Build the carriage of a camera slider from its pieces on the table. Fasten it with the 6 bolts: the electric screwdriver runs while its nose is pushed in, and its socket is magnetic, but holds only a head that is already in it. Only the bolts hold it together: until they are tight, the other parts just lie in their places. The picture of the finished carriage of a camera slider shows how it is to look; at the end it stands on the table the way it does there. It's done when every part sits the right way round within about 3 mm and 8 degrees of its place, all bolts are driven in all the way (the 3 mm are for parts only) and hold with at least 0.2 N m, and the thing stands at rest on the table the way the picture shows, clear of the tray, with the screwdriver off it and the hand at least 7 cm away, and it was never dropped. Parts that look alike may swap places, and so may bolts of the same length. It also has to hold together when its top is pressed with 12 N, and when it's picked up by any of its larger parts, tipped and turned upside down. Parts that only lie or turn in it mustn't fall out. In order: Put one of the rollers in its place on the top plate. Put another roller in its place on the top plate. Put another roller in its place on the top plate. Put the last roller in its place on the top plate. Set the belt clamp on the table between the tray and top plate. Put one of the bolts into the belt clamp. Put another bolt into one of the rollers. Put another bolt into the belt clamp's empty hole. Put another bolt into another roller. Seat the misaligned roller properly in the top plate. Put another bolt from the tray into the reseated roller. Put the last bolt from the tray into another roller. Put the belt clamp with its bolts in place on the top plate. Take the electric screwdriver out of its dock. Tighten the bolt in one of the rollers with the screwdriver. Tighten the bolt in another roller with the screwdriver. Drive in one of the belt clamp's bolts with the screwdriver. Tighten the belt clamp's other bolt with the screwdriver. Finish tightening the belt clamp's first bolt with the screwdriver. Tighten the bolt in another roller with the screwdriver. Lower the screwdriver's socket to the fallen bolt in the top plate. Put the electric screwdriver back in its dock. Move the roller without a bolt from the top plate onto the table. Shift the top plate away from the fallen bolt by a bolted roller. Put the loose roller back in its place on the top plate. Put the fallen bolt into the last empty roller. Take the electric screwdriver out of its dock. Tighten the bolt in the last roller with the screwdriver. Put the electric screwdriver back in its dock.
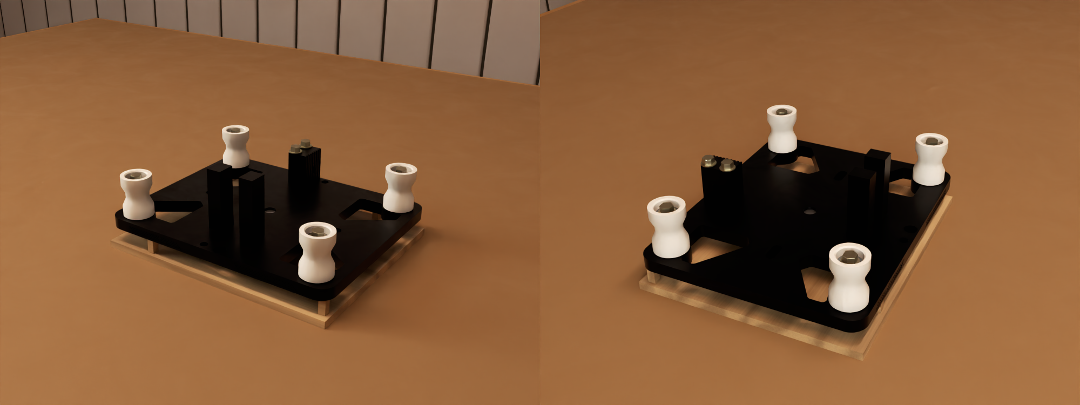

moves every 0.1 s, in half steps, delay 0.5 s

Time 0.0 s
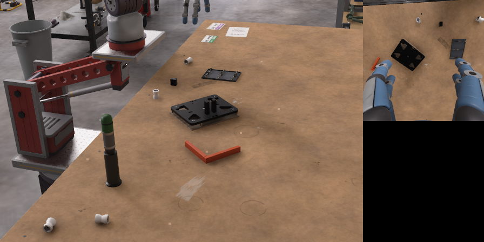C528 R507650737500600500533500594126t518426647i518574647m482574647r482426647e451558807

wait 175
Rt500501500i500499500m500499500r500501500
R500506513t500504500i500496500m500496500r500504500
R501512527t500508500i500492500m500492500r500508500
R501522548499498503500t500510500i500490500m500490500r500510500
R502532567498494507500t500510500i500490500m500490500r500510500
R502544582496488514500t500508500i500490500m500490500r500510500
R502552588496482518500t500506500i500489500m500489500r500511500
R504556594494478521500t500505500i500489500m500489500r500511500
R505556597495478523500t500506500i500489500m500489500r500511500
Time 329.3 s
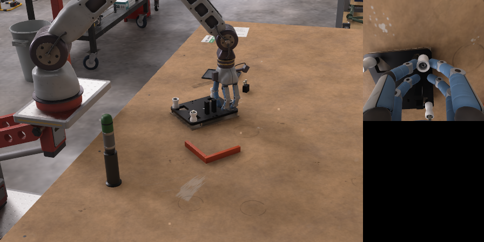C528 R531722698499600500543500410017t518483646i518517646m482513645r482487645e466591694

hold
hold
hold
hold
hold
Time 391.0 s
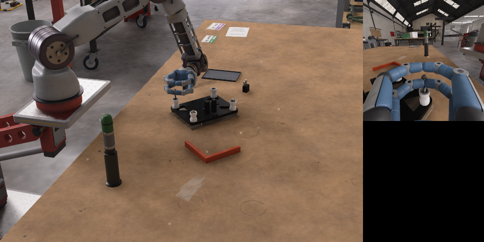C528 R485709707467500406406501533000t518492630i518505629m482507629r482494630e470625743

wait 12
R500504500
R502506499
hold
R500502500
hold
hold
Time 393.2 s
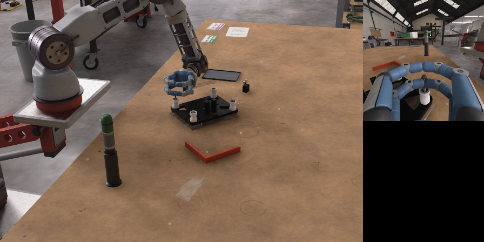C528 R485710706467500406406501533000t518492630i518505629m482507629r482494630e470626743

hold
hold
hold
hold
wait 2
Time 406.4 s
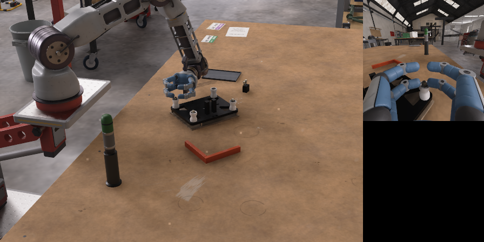C528 R486712707467500406406501533014t518485631i518515630m482515631r482485630e471628743

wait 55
R500492500
R501480502
R501476502
R501486502
hold
hold
hold
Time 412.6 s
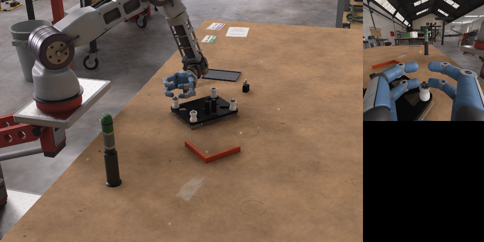C528 R486711707467500406406500533016t518484631i518516631m482516631r482484631e470626743

hold
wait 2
Rt500498502i500502502m500503502r500497502
Rt500486511i500514511m500514511r500486511
Rt500467517i500535518m500535518r500465518
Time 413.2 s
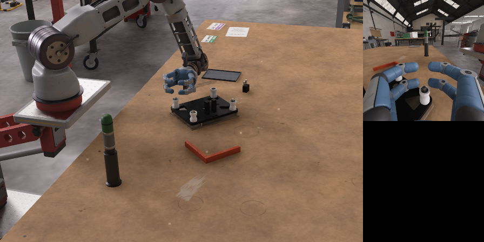C528 R486708707467500406406501533016t518484631i518516631m482516631r482484631e470625743

Rt500452514i500545515m500545515r500455515
Rt500460506i500541506m500540506r500460506
Rt500476500i500526499m500527499r500473499
Rt500488498i500515497m500514497r500486497
Rm500507498
Rr500497499
Ri500501500
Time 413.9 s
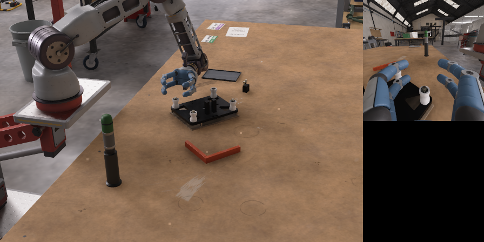C528 R486708707467500406406501533093t519445649i518553649m482554649r482446649e470625743

hold
hold
R500498500t500502500i500498500m500498500r500502500
R506486504501500497500t500505500i500495500m500495500r500506500
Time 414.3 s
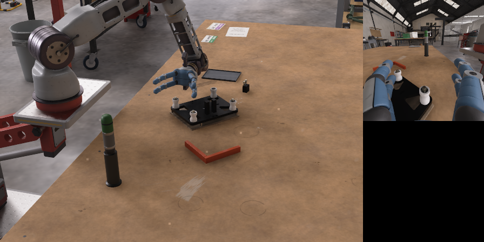C528 R486708707467500406406501533126t519427647i518573646m482573647r482427647e470625743

R514474510504502492500t500509500i500492500m500492500r500509500
R527474518511506482500t500510500i500490500m500490500r500510500
R540484525514510474500t500510500i500489500m500489500r500510500
R545488527517512469500t500507500i500489500m500489500r500510500
R542492524517516469500t500506500i500489500m500489500r500511500
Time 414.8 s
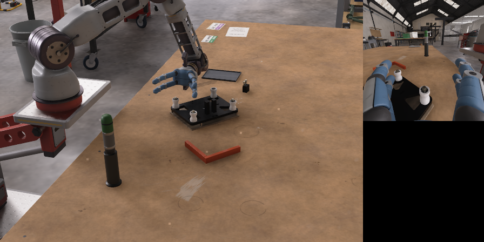C528 R486708707467500406406501533126t519427647i518573647m482572647r482427647e470624743

R538492519517518469500t500505500i500489500m500489500r500512500
R537496517517518469500t500506500i500489500m500489500r500512500
R535494518514520468500t500507500i500489500m500488500r500512500
R535494518515520470500t500508500i500489500m500488500r500512500
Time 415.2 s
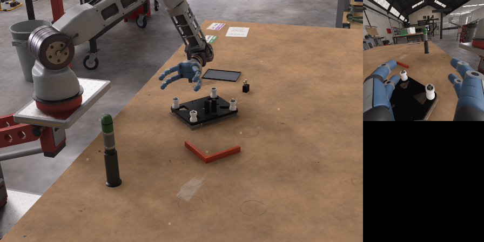C528 R492704712463512408408511538105t519439647i518561647m482560647r482439647e469619740

R537494517515520470500t500508500i500488500m500488500r500512500
R537494517515522470500t500509500i500488500m500488500r500512500
R540496518516522471500t500509500i500488500m500488500r500511500
R541498520516522471500t500509500i500495500m500495500r500505500
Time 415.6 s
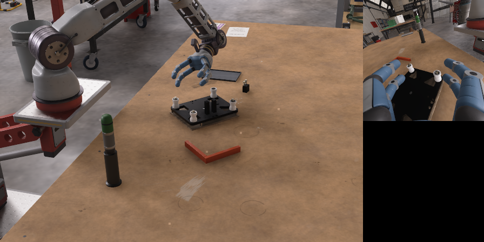C528 R500703716457532416418525551085t519446647i518548647m482547647r482453647e470615736

R541500522516524471500t500509500i500495500m500495500r500505500
R541500520516524471500t500510500i500497500
R539498521516524471500t500505500
R537496523514524472500t500506500
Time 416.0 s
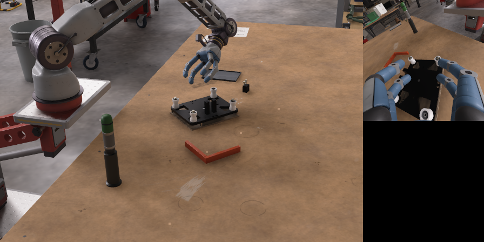C528 R508703720454550427434536566062t518457647i518534647m482534647r482467647e470613731

R539496523514526472500t500503499i500495499m500496499r500504499
R539496523514526474500t500508498i500489497m500490497r500510497
R541498520516526473500t500502500i500500499m500501500r500499500
R542500519514526474500i500503501m500503501r500497501
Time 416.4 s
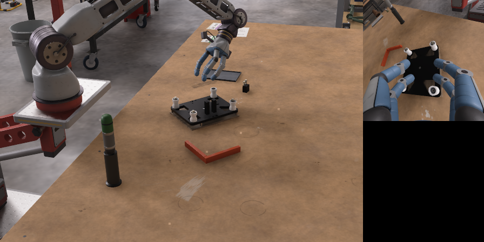C528 R516703725455567441454539580044t518468647i518528647m482528647r482472647e471611728

R545500521514526472500
R546500523514526472500i500503501
R546500524514526474500m500501500
R548502524514526474500
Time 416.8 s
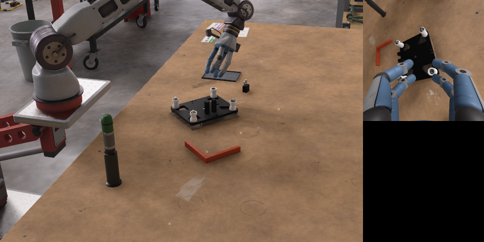C528 R524703730460580456477537590031t518474646i518522645m482522645r482478645e472609724

R549504526514526474500
R549504528514528474500
R550508530513528475500
R549510532513530475500
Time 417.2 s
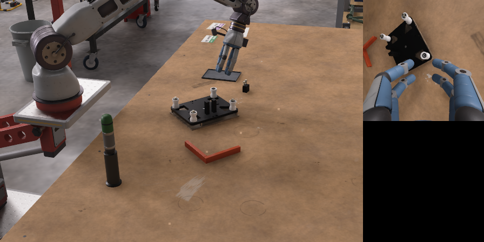C528 R534703735469591472501530595037t518473647i518527647m482526647r482474647e472608722

R547516533513530477500
R546524531513530477500
R542540526511526482500
R535554522508520487500
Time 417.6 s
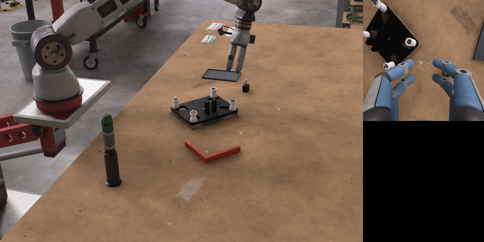C528 R545704741482597486524518595038t518473647i518527647m482527647r482473647e473609720

R519558513506512494500
R504548505
R498530501
R498514501500500500500
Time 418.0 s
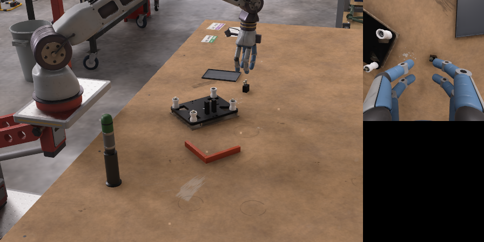C528 R555708748497600497546505589038t518473647i518527647m482527647r482473647e474612720

hold
hold
hold
hold
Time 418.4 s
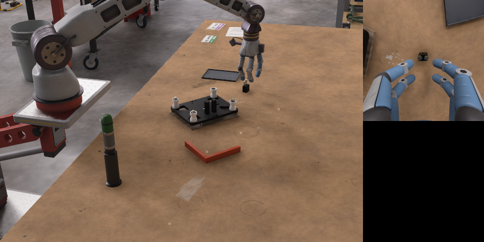C528 R558719750500600500553500585038t518473647i518527647m482527647r482473647e477617721

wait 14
R502506499
R501520497
R503534497
R503540497
R503540497
R501532497
